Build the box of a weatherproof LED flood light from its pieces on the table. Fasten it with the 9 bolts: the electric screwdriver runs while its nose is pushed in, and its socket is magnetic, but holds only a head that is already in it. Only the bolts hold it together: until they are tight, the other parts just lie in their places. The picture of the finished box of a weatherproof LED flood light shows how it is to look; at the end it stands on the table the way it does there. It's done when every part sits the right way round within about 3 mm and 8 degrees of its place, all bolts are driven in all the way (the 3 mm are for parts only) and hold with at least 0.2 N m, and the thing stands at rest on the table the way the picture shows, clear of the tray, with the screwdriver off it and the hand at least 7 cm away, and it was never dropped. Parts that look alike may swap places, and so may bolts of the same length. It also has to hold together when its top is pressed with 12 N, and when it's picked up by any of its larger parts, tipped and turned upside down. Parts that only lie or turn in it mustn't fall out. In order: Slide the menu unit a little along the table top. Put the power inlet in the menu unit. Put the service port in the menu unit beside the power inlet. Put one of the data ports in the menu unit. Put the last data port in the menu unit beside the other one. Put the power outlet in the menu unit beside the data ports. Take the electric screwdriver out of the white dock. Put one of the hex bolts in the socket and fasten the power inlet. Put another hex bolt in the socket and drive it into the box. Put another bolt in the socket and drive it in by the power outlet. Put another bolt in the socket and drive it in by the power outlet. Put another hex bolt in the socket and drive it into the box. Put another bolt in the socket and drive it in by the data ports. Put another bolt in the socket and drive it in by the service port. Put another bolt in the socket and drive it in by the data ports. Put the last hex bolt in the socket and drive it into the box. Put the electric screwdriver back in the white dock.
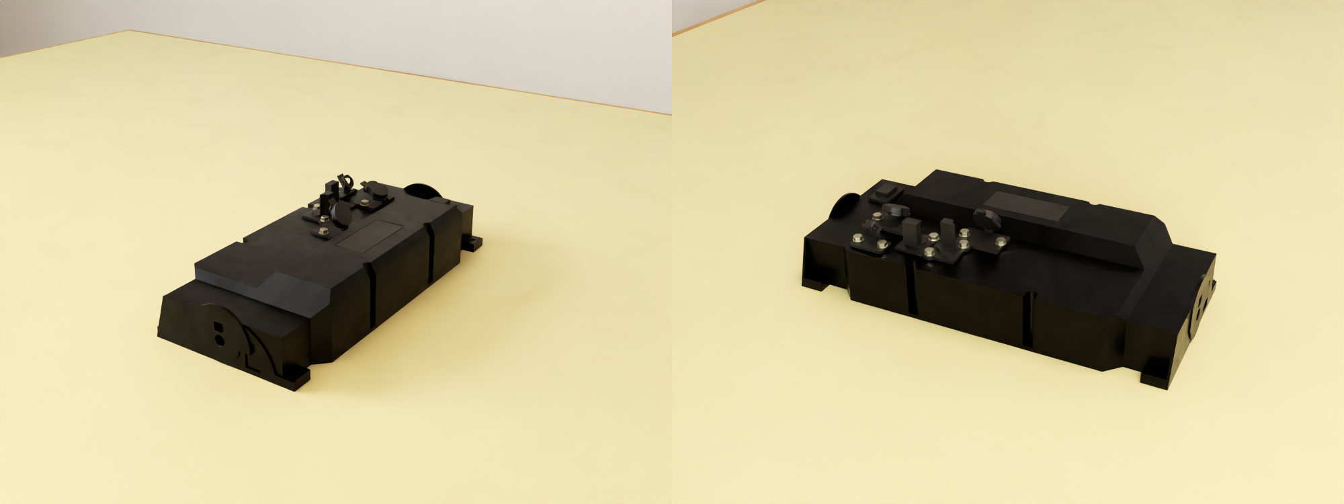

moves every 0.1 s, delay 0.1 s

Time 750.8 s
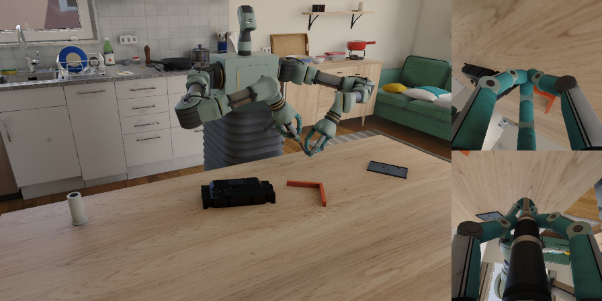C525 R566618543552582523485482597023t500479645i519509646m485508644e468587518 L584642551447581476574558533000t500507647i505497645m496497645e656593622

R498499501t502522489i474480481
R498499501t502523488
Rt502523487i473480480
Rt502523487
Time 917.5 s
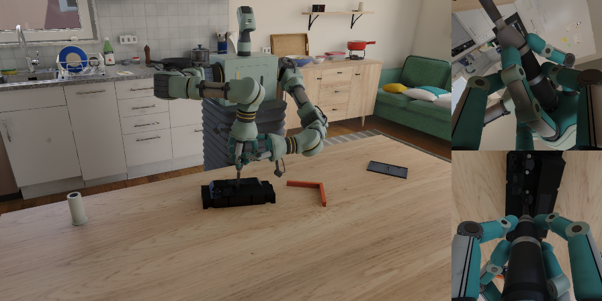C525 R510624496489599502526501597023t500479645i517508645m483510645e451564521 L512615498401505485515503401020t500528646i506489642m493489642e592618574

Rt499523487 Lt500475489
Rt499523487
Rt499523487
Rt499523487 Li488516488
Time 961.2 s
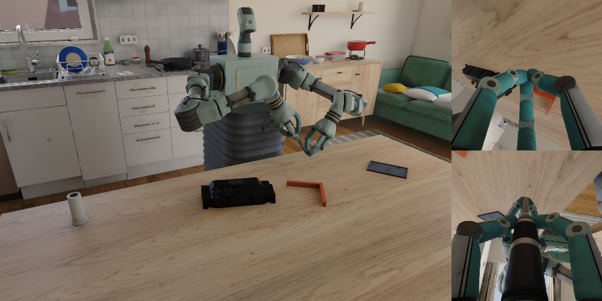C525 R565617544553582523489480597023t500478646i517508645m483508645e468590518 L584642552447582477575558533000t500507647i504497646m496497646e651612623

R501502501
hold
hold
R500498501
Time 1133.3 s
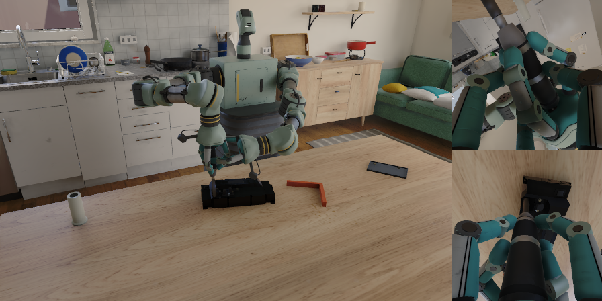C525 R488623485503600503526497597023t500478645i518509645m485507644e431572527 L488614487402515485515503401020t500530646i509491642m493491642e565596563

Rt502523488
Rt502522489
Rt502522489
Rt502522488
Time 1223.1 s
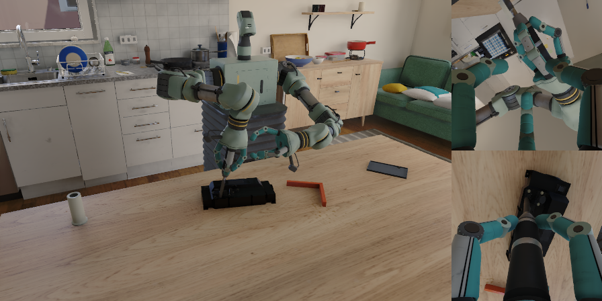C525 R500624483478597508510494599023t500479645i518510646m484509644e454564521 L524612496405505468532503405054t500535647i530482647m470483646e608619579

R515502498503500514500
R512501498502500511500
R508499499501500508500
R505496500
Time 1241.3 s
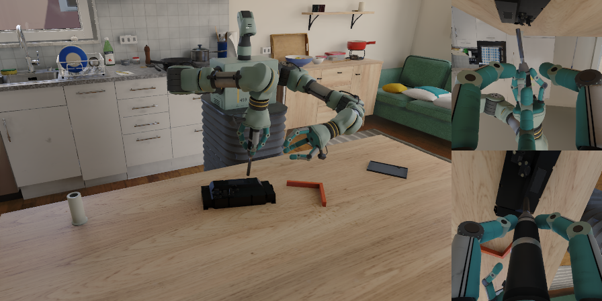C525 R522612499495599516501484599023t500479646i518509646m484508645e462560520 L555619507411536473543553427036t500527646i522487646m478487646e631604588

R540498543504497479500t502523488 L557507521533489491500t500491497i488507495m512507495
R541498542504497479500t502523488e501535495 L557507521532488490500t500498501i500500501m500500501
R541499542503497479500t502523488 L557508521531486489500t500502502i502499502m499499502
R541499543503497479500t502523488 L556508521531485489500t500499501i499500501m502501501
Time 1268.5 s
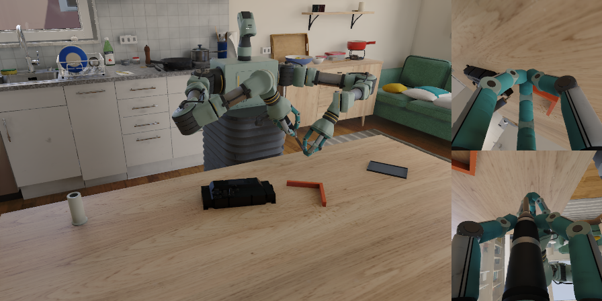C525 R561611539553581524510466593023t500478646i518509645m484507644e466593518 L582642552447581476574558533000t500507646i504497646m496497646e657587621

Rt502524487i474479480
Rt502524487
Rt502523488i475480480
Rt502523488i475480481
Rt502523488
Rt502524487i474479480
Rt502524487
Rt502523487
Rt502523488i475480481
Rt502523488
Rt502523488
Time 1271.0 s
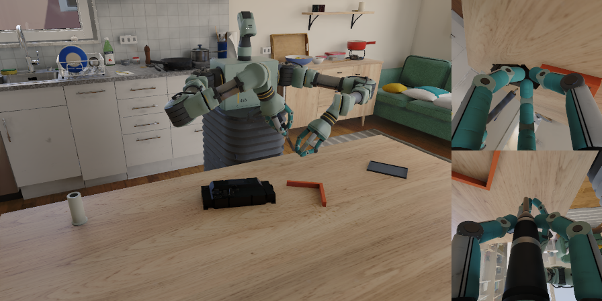C525 R550608530545587520514471595023t500479646i518509645m484507644e460586518 L571636542434572478574568499009t500513646i511494646m489494646e653590612

R450500463495501514500t502523488 L459480463472526509500t500505500i505497500m495497500
R451499464494501514500t502523488 L459479463471524510500t500506500i505497500m494497500
R451498464494502514500t502523488i474480480 L460478463470522510500t500505500i505497500m495497500
R452498463494502514500t502523488 L459478463469521510500t500506500i505497500m494497500
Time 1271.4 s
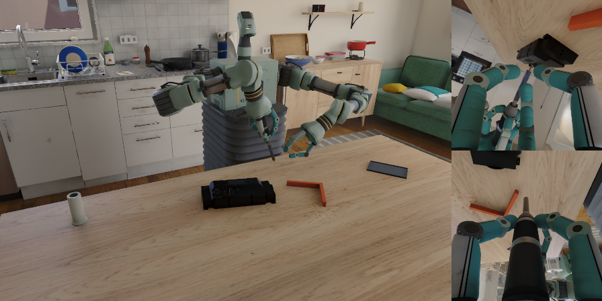C525 R532609517530594514519479596023t500479646i518509645m484507644e450577520 L556629529420556480559568456023t500520646i517491646m483490646e645597600

R452499462494502514500t502523488 L459478462468519510500t500505500i505497500m495497500
R452499462494501514500t502523488 L458479462467518511500t500506500i505497500m495497500
R452500463494501514500t502523488 L458479462466516511500t500505500i505497500m495497500
R453501465494501513500t502523488 L459479462465514511500t500506500i505497500m495497500
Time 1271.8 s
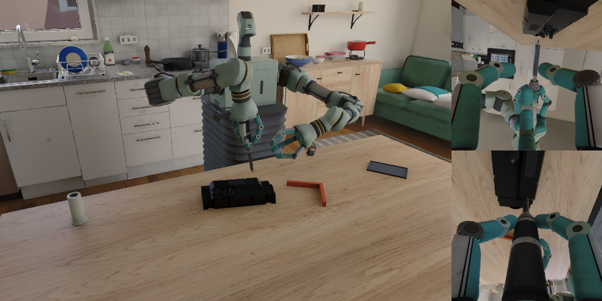C525 R515609503515599507524489597023t500479646i518509645m484507644e443570523 L542621515409539482537551422036t500526646i522487646m477487646e632605588

R458503469494501512500t502523488 L460479463465512511500t500505500i505497500m495497500
R468508477496501509500t502523488 L461481466466510511500t500506500i506496500m494497500
R480511486497501506500t502523488 L465482470468507510500
R490512494t502523488 L473486477475505508500i503498500
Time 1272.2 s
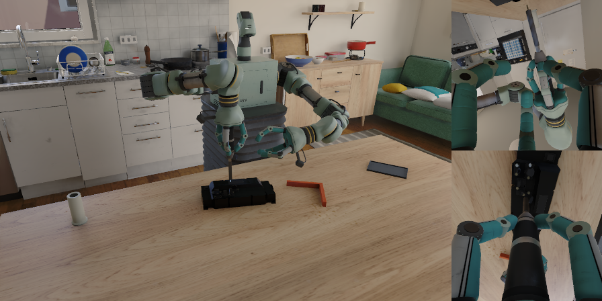C525 R501611493502600502526497597023t500479646i518509645m484507644e439565525 L528614502403519485519519404050t500533646i528484646m471484646e614611577

R497509499t502523488 L482490485483502506500
Rt502523488 L491494494491501503500
Rt502524488 L496496499
Rt502524487
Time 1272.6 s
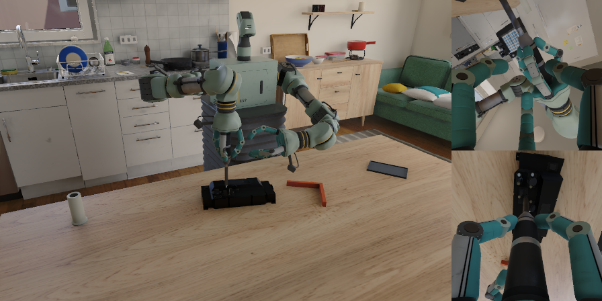C525 R499615491501600501526499597023t500479646i518509645m484507644e438567525 L521611496402510485515501401054t500535646i530482646m470483646e602612572

R501498502t502523488
Rt502523488
Rt502523488
Rt502524487
Rt502524487
Rt502523488
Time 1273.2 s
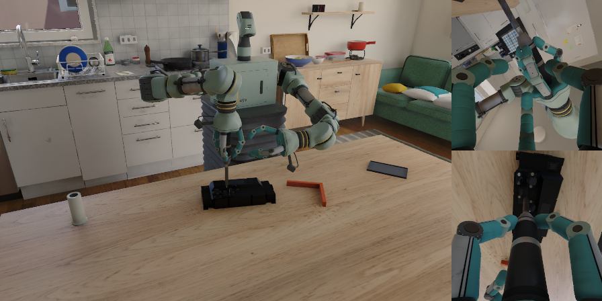C525 R499615491501600501526499597023t500479646i518509645m484508644e438567525 L521611496402510485515500401054t500535646i530482646m469483646e601612572

Rt502523488
Rt502523488
Rt502524487
Rt502524487
Rt502523488
Rt502523488
Rt502523488
Rt502524487
Rt502524487
Rt502523488
Rt502523488
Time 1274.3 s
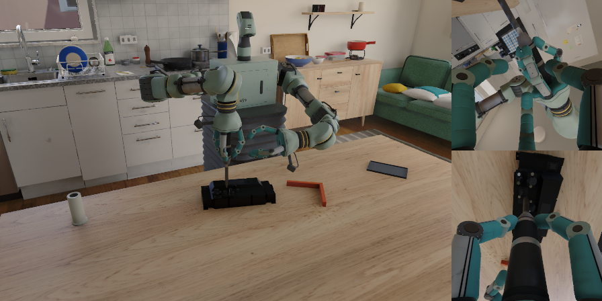C525 R499615491501600501526499597023t500479646i518509645m484508644e438567525 L521611496402510485515500401054t500535646i530482646m469483646e601612572

Rt502523488
Rt502524487
Rt502524487
Rt502523488
Rt502523488
Rt502523488
Rt502524488
Rt502524488
Rt502523488
Rt502523488
Rt502524487
Rt502524487
Rt502524487
Rt502523488
Rt502523488
Rt502524488
Rt502524487
Rt502524487
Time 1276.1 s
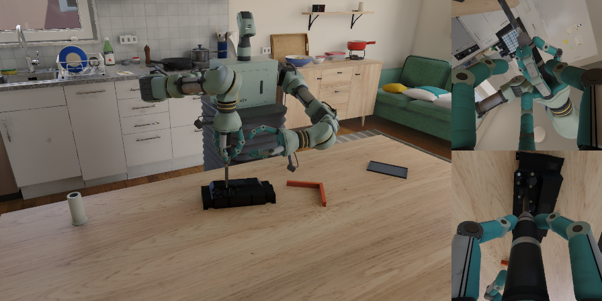C525 R499615491501600501526499597023t500479646i518509645m484508644e438567525 L521611496402510485515500401054t500535646i530482646m469483646e601612572

Rt502523488
Rt502523488
Rt502524487
Rt502524487
Rt502524487
Rt502523488
Rt502523488
Rt502524487
Rt502524487
Rt502524487
Rt502523488
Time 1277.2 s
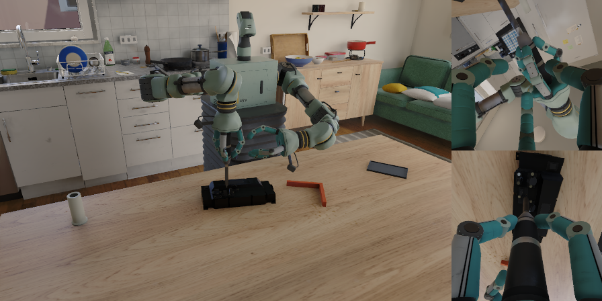C525 R499615491501600501526499597023t500479646i518509645m484508644e438567525 L521611496402510485515500401054t500535646i530482646m469483646e601612572

Rt502523488
Rt502524487
Rt502524487
Rt502524487
Rt502523488
Rt502523488
Rt502524487
Rt502524487
Rt502524487
Rt502523488
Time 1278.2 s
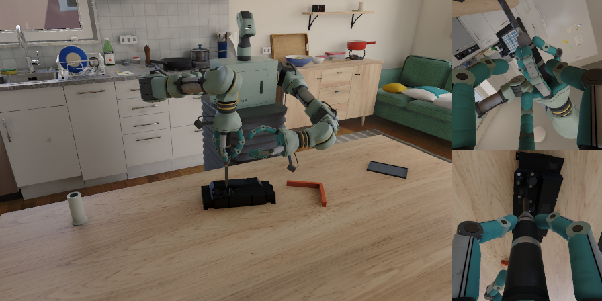C525 R499615491501600501526499597023t500479646i518509645m484508644e438567525 L521611496402510485515500401054t500535646i530482646m469483646e601612572

Rt502523488
Rt502524487
Rt502524487
Rt502524487
Rt502523488
Rt502523488
Rt502524487
Rt502524487
Rt502524487
Rt502524488
Rt502523488
Rt502523488
Rt502524487
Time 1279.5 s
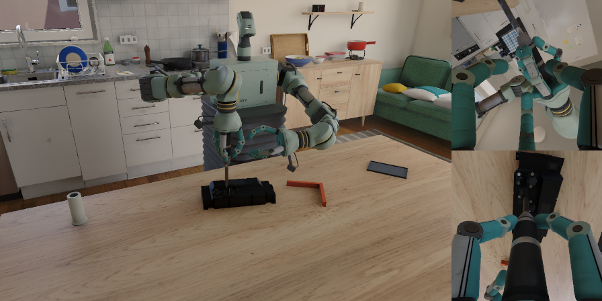C525 R499615491501600501526499597023t500479646i518509645m484507644e438567525 L521611496402510485515500401054t500535646i530482646m469483646e601612572

Rt502524487
Rt502524487
R500498502t502524488
R500501502t502523488
R500503503t502524488
R501505503t502524487
R501505503t502524487
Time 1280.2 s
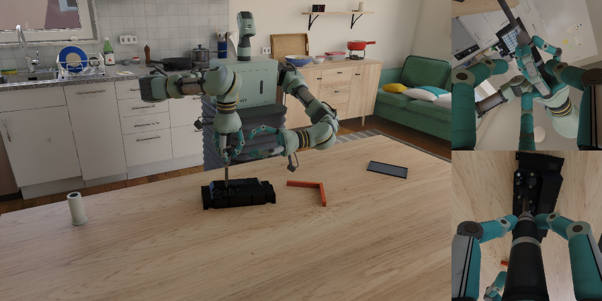C525 R499616492501600501526499597023t500479646i518509645m484507644e438568525 L521611496402510485515500401054t500535646i530482646m469483646e601612572

R501505502t502524488
R500504502t502524488
R500503501t502524488
R500503501t502524488
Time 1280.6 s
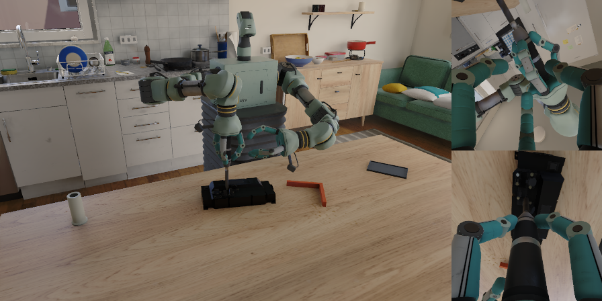C525 R500619492501600501526499597023t500479646i518509645m484508644e438569525 L521611496402510485515500401054t500535646i530482646m469483646e601612572

R500502501t502524488
R500502502t502524488
Rt502524488
Rt502524488i474480481
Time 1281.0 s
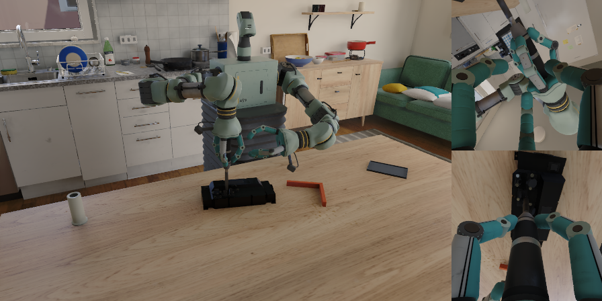C525 R499620492501600501526499597023t500479646i518509645m484508644e438570525 L521611496402510485515500401054t500535646i530482646m469483646e601612572

Rt502524488
Rt502524487
Rt502524487i474480480
Rt502524487
Rt502524487
Rt502524487
R501497501t502524487
Rt502524487
R501496501t502524487
Rt502523487
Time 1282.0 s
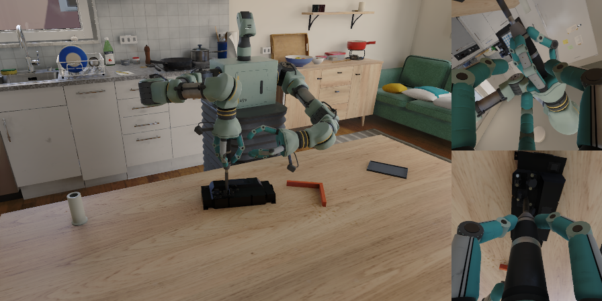C525 R500620492501600501526499597023t500479646i518509646m484508644e438570525 L521611496402510485515500401054t500535646i530482646m469483646e601612572

R501497502t502524487
Rt502523487
Rt502523488
Rt502523488
Rt502523488
Rt502523488
R500499501t502523488
R500502501t502523488
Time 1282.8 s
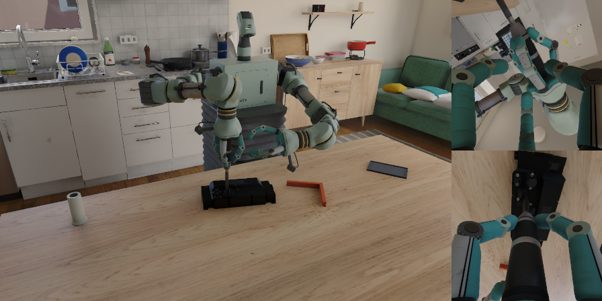C525 R500620492501600501526499597023t500479646i518509646m484508644e438570525 L521611496402510485515500401054t500535646i530482646m469483646e601612572

R500503501t502523488
R500503501t502523488i474481481
R500498500t502523488i475481482m519488488
Rt502523488
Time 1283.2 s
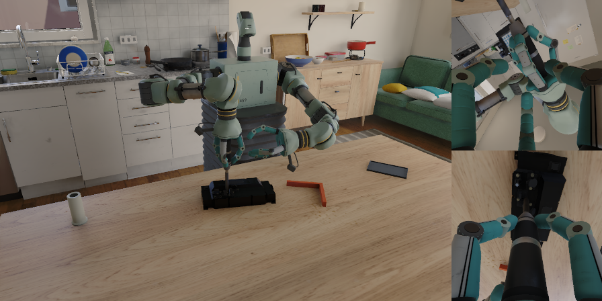C525 R500621492501600501526499597023t500479646i518509646m484508644e438570525 L521611497402510485515500401054t500535646i530482646m469483646e601612572

Rt502524487i474480481
Rt502524487i473480480
Rt502524487i474480480
Rt502523488i474480481
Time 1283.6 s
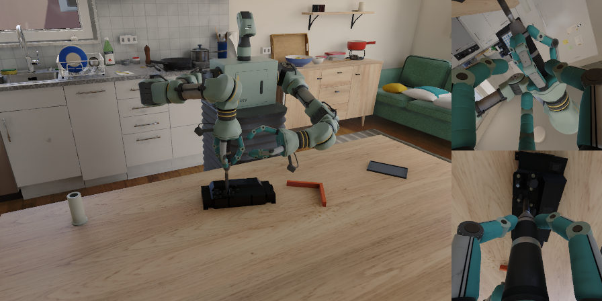C525 R500621491501600501526499597023t500479646i518509646m484508644e438570525 L521611496402510485515501401054t500535646i530482646m469483646e601612572

Rt502523488
R500498501t502523487i474480480
R500498502t502523487
R500498503t502524487
Rt502523487
Rt502523488
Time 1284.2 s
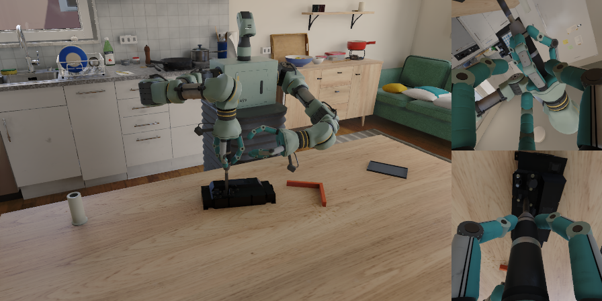C525 R499621491501600501526499597023t500479646i518509646m484508644e438570525 L521611496402510485515500401054t500535646i530482646m469483646e601612572

R501499502t502523488
Rt502523488
R501500501t502523488
Rt502523488
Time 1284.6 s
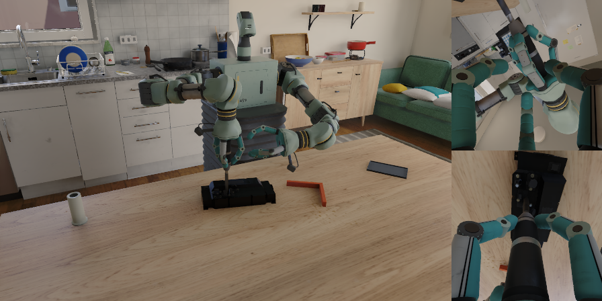C525 R499621492501600501526499597023t500479646i518509646m484508644e438571525 L521611496402510485515500401054t500535646i530482646m469483646e601612572

Rt502523488
R500499501t502523487
Rt502523487
R500499501t502523487
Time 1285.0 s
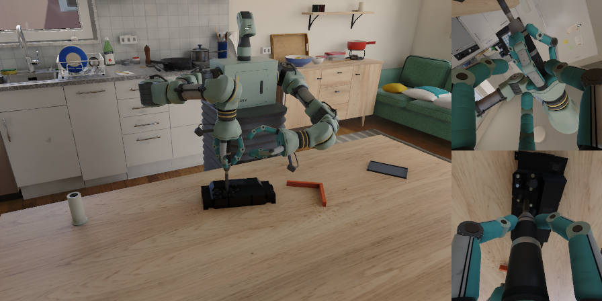C525 R500622492501600501526499597023t500479646i518509646m484508644e438571525 L521611496402510485515500401054t500535646i530482646m469483646e601612572

R500499502t502523488
R500500502t502523488i474480481
Rt502523488
R500498501t502523488
Rt502522488
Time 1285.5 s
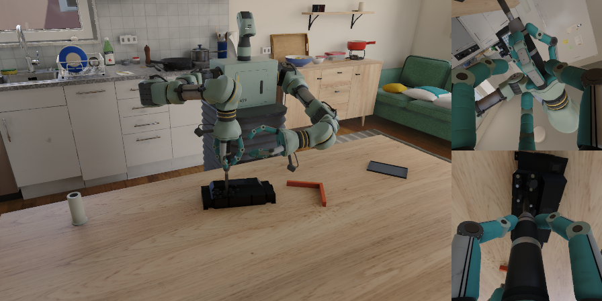C525 R499622492501600501526499597023t500479646i518509646m484508644e438571525 L521611496402510485515500401054t500535646i530482646m469483646e601612572

R501498501t502523488i474480480
Rt502523487
Rt502523488
Rt502523488i474480481
Rt502523488
Rt502523488
Rt502523488
Rt502523488
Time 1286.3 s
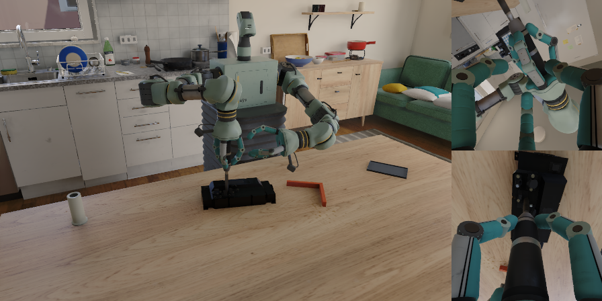C525 R500622491500600501526499597023t500479646i518509646m484508644e438571525 L521611496402510485515500401054t500535646i530482646m469483646e601612572

Rt502523488
Rt502523488
Rt502523488
Rt502523488
Rt502523488
Rt502523488
Rt502523488 L499498502
Rt502523488 L496498502
Rt502523488 L491499501
Rt502523488 L483499500
Rt502523488 L476500498
Rt502523488 L471500498
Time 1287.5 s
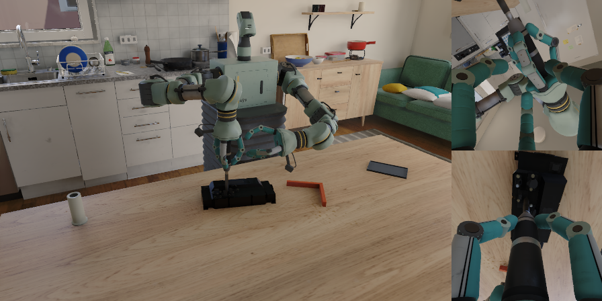C525 R500622491500600501526499597023t500479646i518509646m484508644e438571525 L518611496402510485515500401054t500535646i530482646m469483646e600612572

Rt502523488 L469501497
Rt502523488 L471502497
Rt502523488 L474503498
Rt502523488 L479502499
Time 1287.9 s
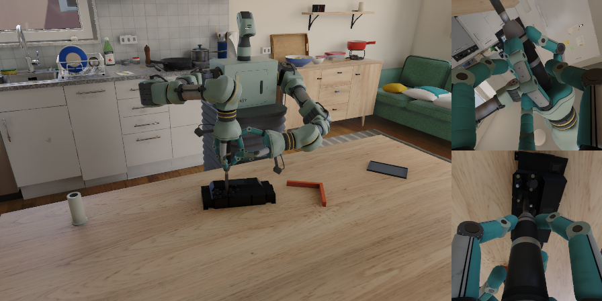C525 R499622491501600501526499597023t500479646i518509646m484508644e438571525 L508612494402510485515501401054t500535646i530482646m469483646e592612569

Rt502523488 L483501500
Rt502523488 L489499500
Rt502523488 L492498501
Rt502523488
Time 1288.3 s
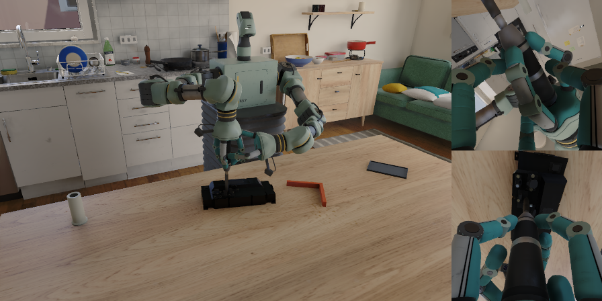C525 R499622491501600501526499597023t500479646i518509646m484508644e438571525 L501613493402510485515500401054t500535646i530482646m469483646e586612568

Rt502523488
Rt502523488
Rt502523488 Lt500499500m501500500
Rt502523488 L500498502t500493498i491506497m509505497
Rt502523488 Lt500484495i480512492m520511492
Rt502523488 Lt500476490i470517485m529517485
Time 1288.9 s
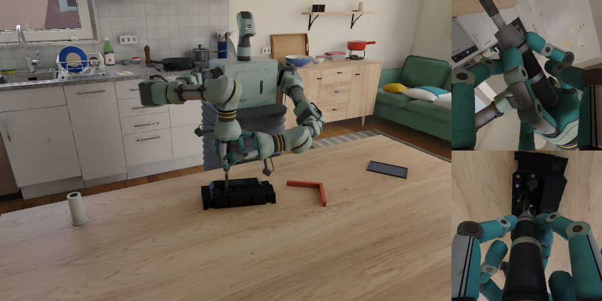C525 R499622491501600501526499597023t500479646i518509646m484508644e438571525 L500613493402510485515500401051t500533646i529483646m471483646e585611568

Rt502523488 Lt500502502i504497503m496498503
Rt502523488 Lt500504502i512495505m487496505
Rt502523488 Lt500498501i505502504m495501504
Rt502523488 L499498503t500487495i486510493m513510494
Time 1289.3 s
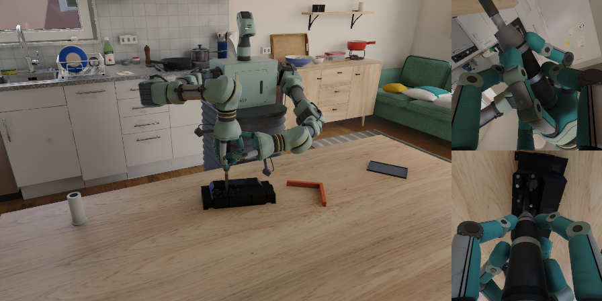C525 R499622491501600501526499597023t500479646i518509646m484508644e438571525 L500613493402510485515500401036t500530646i520486645m480486644e585611568

Rt502523488 Lt500477490i471518483m529517484
Rt502523488 Lt500477489i474516483m527517483
Rt502523488 Lt500474488i482515488m519516487
Rt502523488i474480480 L500499502t500473488i490516492m509516493
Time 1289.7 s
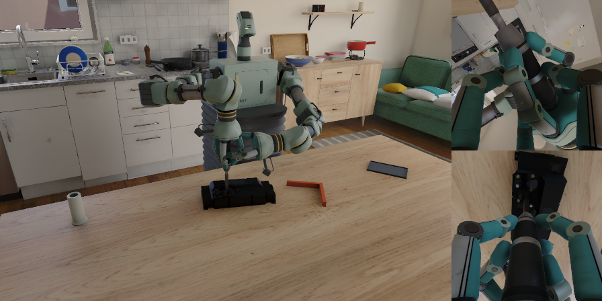C525 R499622491500600501526499597023t500479646i518509646m484507644e438571525 L500613493402510485515500401022t500528646i509489641m491489641e585611568

Rt502523488 L499499502t500475489i493517494m506517494
Rt502523488 Li494518493m506518493
Rt502523488i475480481 Li495519493
Rt502523488 Li496519492m505519492
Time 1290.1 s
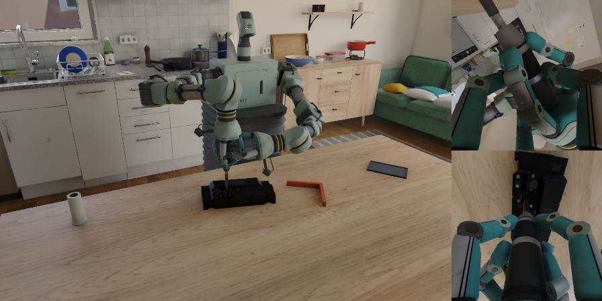C525 R499622491501600501526499597023t500479646i518509646m484508644e438571525 L500613493402510485515500401020t500528646i506489641m493489641e585611568

Rt502523488
Rt502523488 Li498520493m504519493
Rt502523488 Lt500474488m503519493
Rt502523488i474480481 Li499520494m502520494
Rt502523488 Li500521494m501520494
Rt502523488 Li501521494
R501499502t502523488i474481481 Li502521494m500520494
R502500502t502523488 L499500502t500473487i503521495m499520494
R502501503t502523488 L499502501m499521494
R502502503t502523488
R501502503t502523488 L499503501
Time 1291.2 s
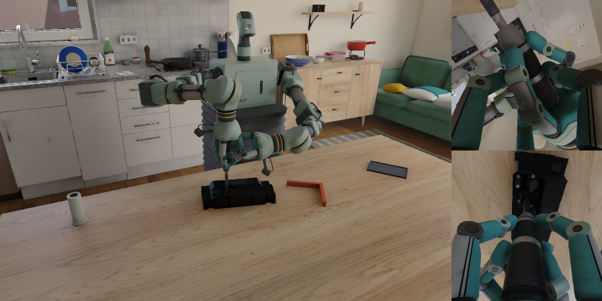C525 R499622491501600501526499596023t500479646i518509646m484507644e438571525 L500613493402510485515500401019t500529646i506490641m492490642e585612568

R501502503t502523488i474481480
R501502502t502523488 L500502502
Rt502523488i473481480 Li504521495
Rt502523488i474481481m519489488
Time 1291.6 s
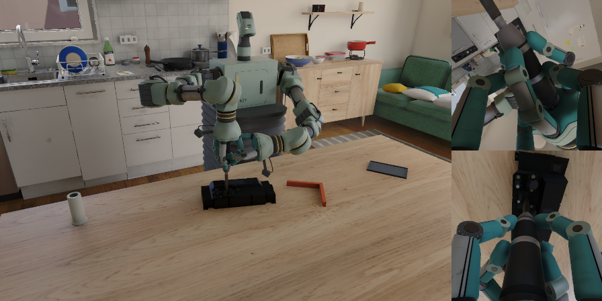C525 R499623491501600501526499596023t500478646i518508645m484507644e438571525 L500614493402510485515500401019t500530646i506490642m492491642e585612568

R501501503t502523488i475481482 L499501502
Rt502523488 Lt500472486
Rt502523488i474481481 L500501502i504520496m499520495
Rt502523488
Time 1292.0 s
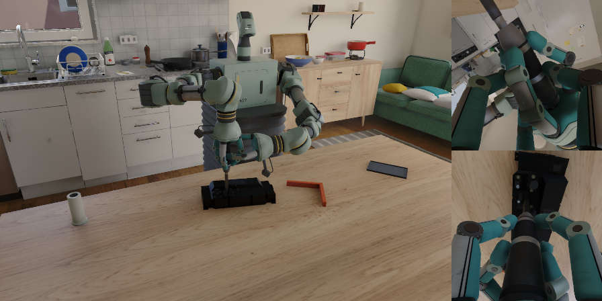C525 R499623491501600501526499596023t500478646i518508645m484507644e438572525 L500614493402510485515500401019t500530646i506491641m492491642e585612568

Rt502523488
R501501502t502523488 L500501501m499520494
Rt502523488
Rt502523488
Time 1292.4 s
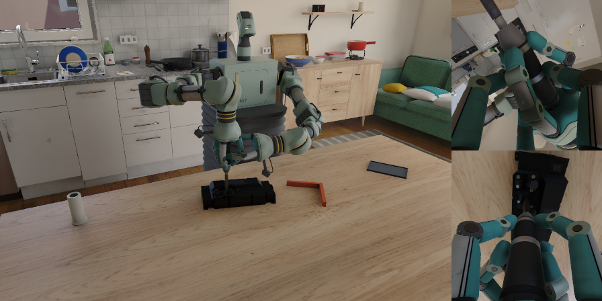C525 R499623491501600500526499597023t500478646i518508645m484507644e438572525 L500614493402510485515500401019t500530646i506491642m492491642e585612568

Rt502523488i475482482
R501501502t502523488 Li505520496
Rt502523488 Lt500471486
Rt502523488i474482481 L499501501
